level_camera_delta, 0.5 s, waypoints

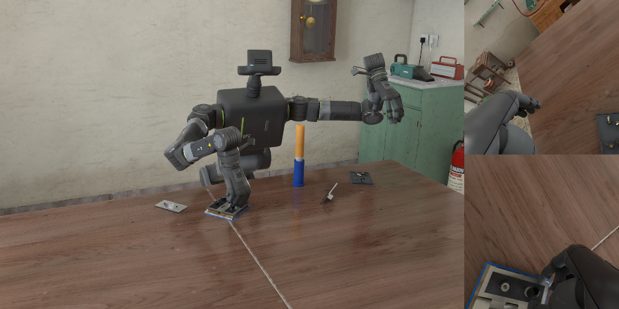R -6 622 1304, -29 89 34, 60 45 -66, 14, tips 15 26 124, 15 67 126, 7 43 74, -10 40 66, -22 39 60. L 576 431 1642, 0 100 0, -33 0 94, 96, tips 15 12 123, 21 -106 124, 4 -106 125, -13 -107 122, -28 -104 102. Base. Camera 671, -1 33 94, 100 2 0

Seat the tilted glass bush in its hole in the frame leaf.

R498506502500500500499t500501500i500500500m500500499r500500499l501500499 L500500499500501500500 B500501500
